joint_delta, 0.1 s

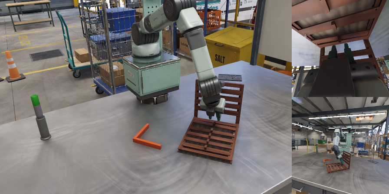R joints 3 59 5 97 30 45 31, 443 70 66, -26 43 -86, -83 -55 -2, 26. Camera 1164 -625 656, -80 40 -44, 47 88 -6

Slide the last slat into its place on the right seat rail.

R502511500493500496496495
